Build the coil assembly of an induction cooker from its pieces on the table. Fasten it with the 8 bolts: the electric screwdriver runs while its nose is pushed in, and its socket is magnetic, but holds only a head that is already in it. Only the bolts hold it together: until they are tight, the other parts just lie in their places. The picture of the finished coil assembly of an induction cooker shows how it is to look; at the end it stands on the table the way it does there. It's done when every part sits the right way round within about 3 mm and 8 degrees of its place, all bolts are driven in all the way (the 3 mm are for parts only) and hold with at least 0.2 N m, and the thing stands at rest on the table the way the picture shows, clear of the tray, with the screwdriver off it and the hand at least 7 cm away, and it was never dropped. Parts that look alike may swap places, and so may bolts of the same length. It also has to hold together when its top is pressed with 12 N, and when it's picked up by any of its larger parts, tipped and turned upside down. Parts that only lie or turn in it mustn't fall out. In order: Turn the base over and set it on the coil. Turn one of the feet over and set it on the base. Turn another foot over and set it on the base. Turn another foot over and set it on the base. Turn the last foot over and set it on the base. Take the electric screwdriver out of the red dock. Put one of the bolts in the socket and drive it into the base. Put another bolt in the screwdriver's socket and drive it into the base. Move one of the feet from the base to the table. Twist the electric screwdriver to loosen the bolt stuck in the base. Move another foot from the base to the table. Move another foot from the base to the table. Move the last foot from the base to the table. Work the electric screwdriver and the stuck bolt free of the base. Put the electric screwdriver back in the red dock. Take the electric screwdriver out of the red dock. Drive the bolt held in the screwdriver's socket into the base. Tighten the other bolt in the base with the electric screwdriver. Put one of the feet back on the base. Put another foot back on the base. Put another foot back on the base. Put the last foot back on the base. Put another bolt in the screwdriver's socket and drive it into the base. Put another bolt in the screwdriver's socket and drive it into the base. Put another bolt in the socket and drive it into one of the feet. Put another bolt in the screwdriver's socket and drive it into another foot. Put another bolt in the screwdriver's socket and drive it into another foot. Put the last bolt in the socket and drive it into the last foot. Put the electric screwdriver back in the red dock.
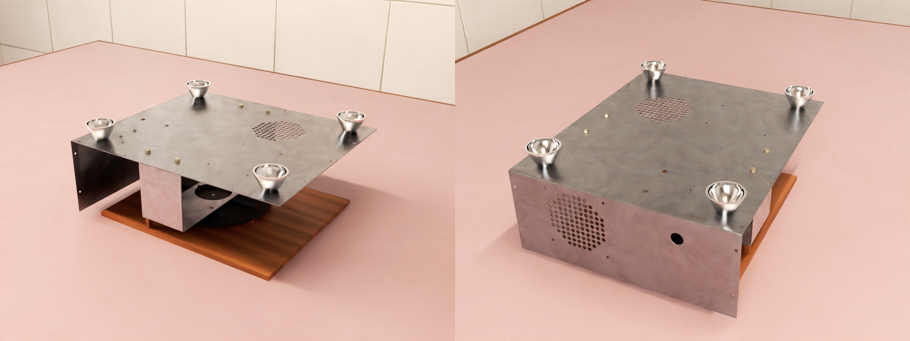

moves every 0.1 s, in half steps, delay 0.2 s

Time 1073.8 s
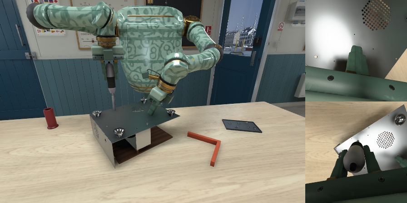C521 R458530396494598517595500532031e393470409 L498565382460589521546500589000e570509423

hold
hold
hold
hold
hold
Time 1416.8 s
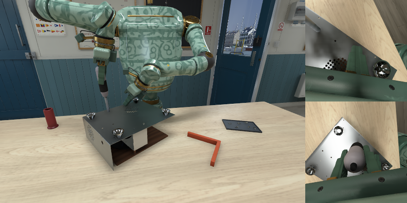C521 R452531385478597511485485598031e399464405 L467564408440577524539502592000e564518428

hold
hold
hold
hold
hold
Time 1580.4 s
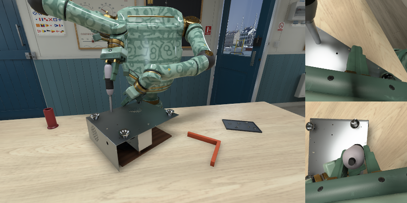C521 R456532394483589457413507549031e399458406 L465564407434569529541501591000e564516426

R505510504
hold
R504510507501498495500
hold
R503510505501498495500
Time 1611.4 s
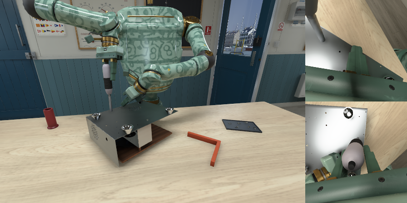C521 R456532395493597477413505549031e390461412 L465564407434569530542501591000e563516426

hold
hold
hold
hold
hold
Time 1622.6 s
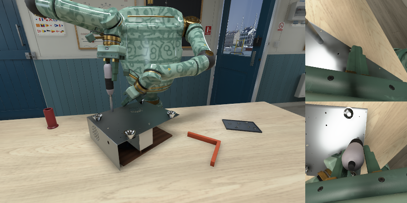C521 R458531391490598485413498549031e395460409 L465564407434570529542501591000e564516426

hold
hold
hold
hold
hold
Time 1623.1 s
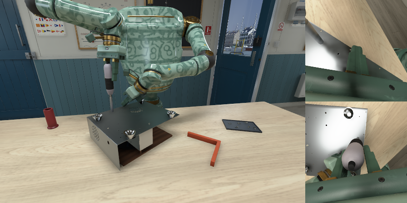C521 R458531391490598485413498549031e395460409 L465564407434570529542501591000e564516426

hold
R502500499499500498500
hold
R502500499499500498500
hold
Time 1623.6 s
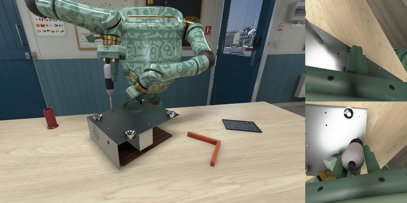C521 R459531391489598485413498549031e395460409 L465564407434570529542501591000e564516426

R502500499499500498500
hold
hold
hold
hold
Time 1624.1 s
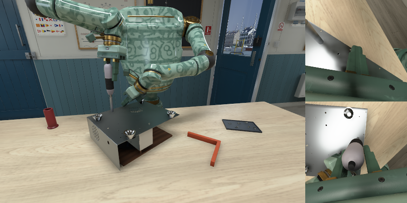C521 R459531391489598485413497549031e395460408 L465564407434570529542501591000e564516426

hold
hold
hold
hold
hold
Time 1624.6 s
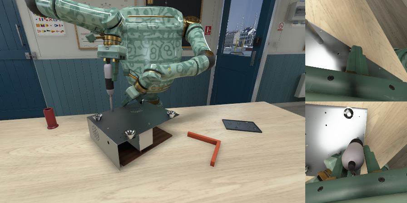C521 R459531391489598485413497549031e395460408 L465564407434570529542501591000e564516426

hold
hold
R502500499499500498500
hold
hold
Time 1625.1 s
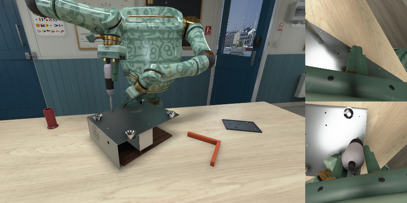C521 R459531391488598486413497549031e396460408 L465564407434570529542501591000e564516426

hold
hold
hold
hold
hold
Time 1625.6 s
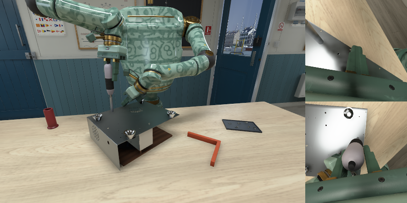C521 R459531391488598486413497549031e396460408 L465564407434570529542501591000e564516426

hold
hold
hold
hold
hold
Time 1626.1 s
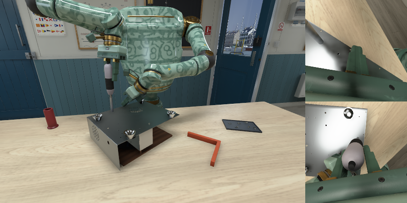C521 R459531391488598486413497549031e396460408 L465564407434570529542501591000e564516426

hold
hold
hold
hold
hold
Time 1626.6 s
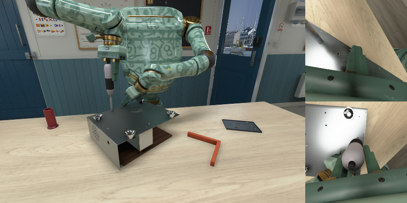C521 R459531391488598486413497549031e396460408 L465564407434570529542501591000e564516426

hold
hold
hold
hold
hold
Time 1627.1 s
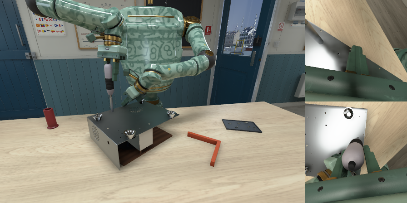C521 R459531391488598486413497549031e396460408 L465564407434570529542501591000e564516426

hold
hold
hold
hold
hold
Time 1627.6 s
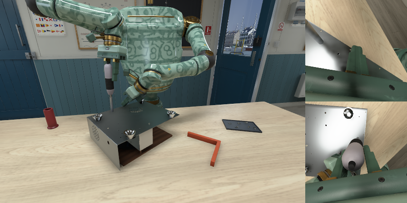C521 R459531391488598486413497549031e396460408 L465564407434570529542501591000e564516426

hold
hold
hold
hold
hold
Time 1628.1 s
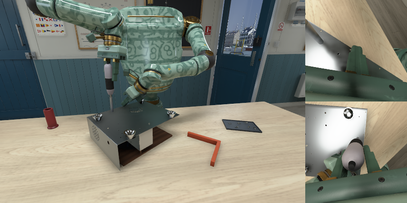C521 R459531391488598486413497549031e396460408 L465564407434570529542501591000e564516426

hold
hold
hold
hold
hold
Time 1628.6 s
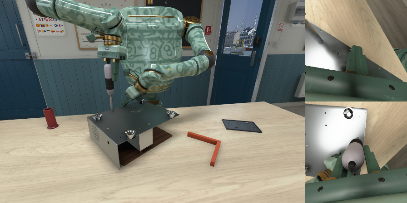C521 R459531391488598486413497549031e396460408 L465564407434570529542501591000e564516426

hold
hold
hold
hold
hold
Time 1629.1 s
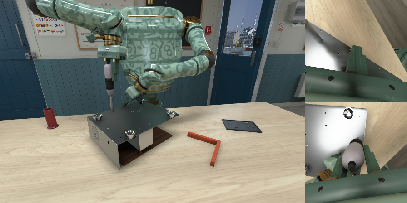C521 R459531391488598486413497549031e396460408 L465564407434570529542501591000e564516426

hold
hold
hold
hold
hold
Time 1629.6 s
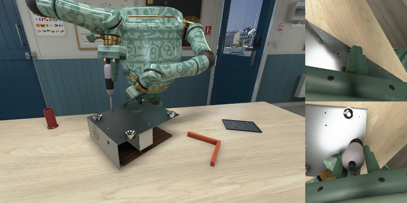C521 R459531391488598486413497549031e396460408 L465564407434570529542501591000e564516426

hold
hold
hold
hold
hold
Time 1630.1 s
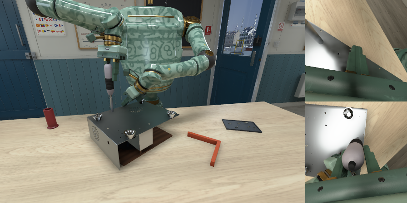C521 R459531391488598486413496549031e396460408 L465564407434570529542501591000e564516426

hold
hold
hold
hold
hold
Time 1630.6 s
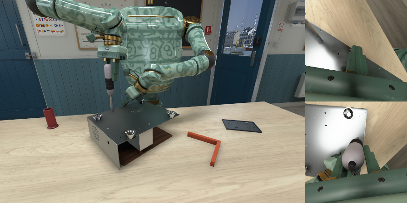C521 R459531391488598486413497549031e396460408 L465564407434570529542501591000e564516426

hold
hold
hold
hold
hold
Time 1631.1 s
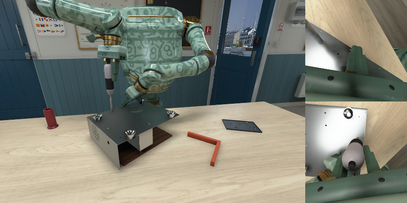C521 R459531391488598486413496549031e396460408 L465564407434570529542501591000e564516426

hold
hold
hold
hold
hold
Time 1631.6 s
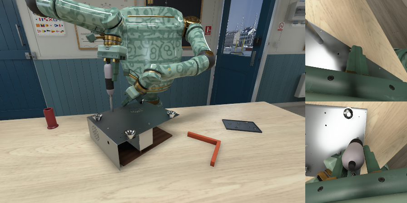C521 R459531391488598486413496549031e396460408 L465564407434570529542501591000e564516426

hold
hold
hold
hold
hold
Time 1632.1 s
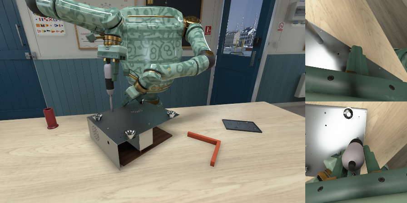C521 R459531391488598486413496549031e396460408 L465564407434570529542501591000e564516426

hold
hold
hold
hold
hold
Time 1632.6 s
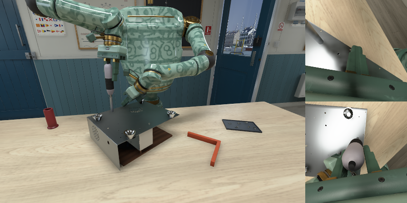C521 R459531391488598486413496549031e396460408 L465564407434570529542501591000e564516426

hold
hold
hold
hold
hold
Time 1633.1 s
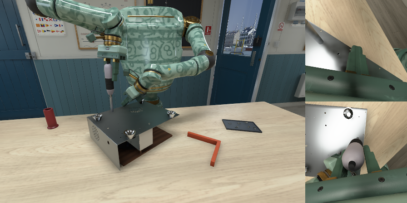C521 R459531391488598486413496549031e396460408 L465564407434570529542501591000e564516426

hold
hold
hold
hold
hold
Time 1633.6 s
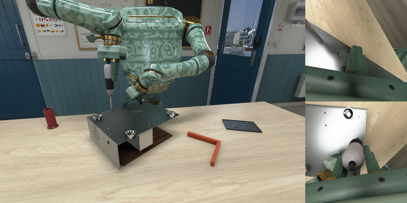C521 R459531391488598486413496549031e396460408 L465564407434570529542501591000e564516426

hold
hold
hold
hold
hold
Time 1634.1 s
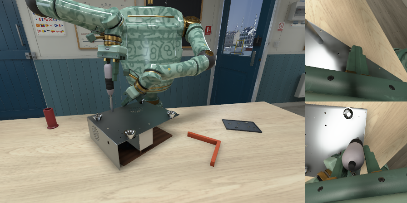C521 R459531391488598486413496549031e396460408 L465564407434570529542501591000e564516426

hold
hold
hold
hold
hold
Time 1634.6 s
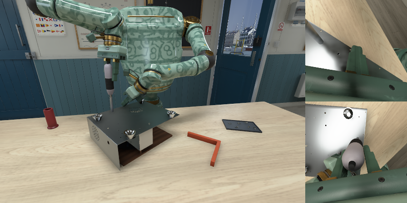C521 R459531391488598486413496549031e396460408 L465564407434570529542501591000e564516426

hold
hold
hold
hold
hold
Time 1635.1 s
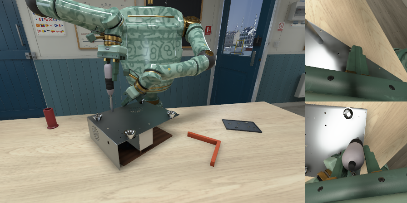C521 R459531391488598486413496549031e396460408 L465564407434570529542501591000e564516426

hold
hold
hold
hold
hold
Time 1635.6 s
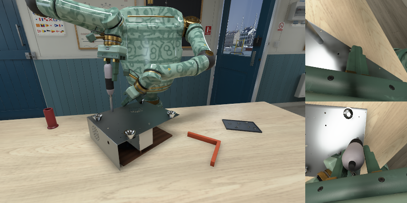C521 R459531391488598486413496549031e396460408 L465564407434570529542501591000e564516426

hold
hold
hold
hold
hold
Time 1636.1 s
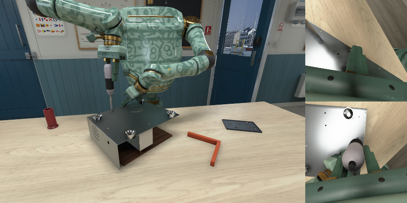C521 R459531391488598486413496549031e396460408 L465564407434570529542501591000e564516426

hold
hold
hold
hold
hold
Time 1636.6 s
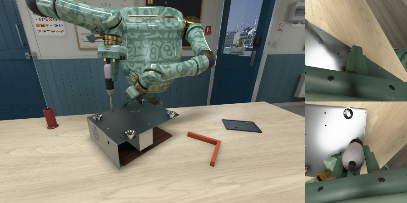C521 R459531391488598486413496549031e396460408 L465564407434570529542501591000e564516426

hold
hold
hold
hold
hold
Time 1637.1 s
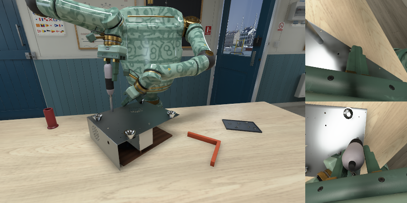C521 R459531391488598486413496549031e396460408 L465564407434570529542501591000e564516426

R502502499500500496515
hold
hold
hold
R499500498
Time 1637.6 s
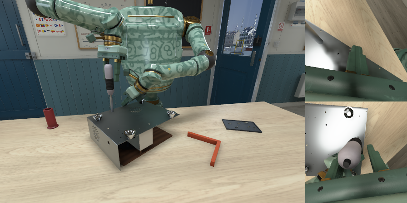C521 R459531391489598486413498549046e395460408 L465564407434570529542501591000e564516426

R498500497500504500500
R494500494500508500500
R493500492502514499500
R492500491503520498500
R494500490503518498500
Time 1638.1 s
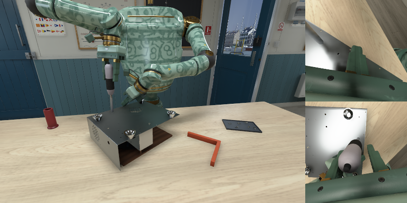C521 R458531390489599487417498556046e395460409 L465564407434570529542501591000e564516426

R496500493502512499500
R498500497502506499500
hold
hold
hold
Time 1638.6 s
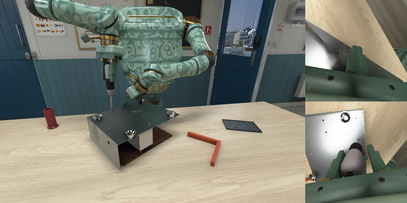C521 R457531389489599490422498563046e394461409 L465564407434570529542501591000e564516426

hold
hold
hold
hold
hold
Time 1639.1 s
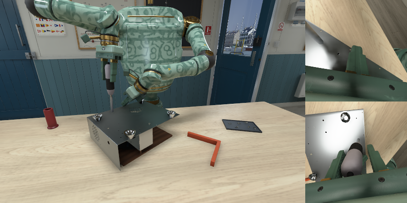C521 R457531389489599490422498562046e394461409 L465564407434570529542501591000e564516426

hold
hold
hold
hold
hold
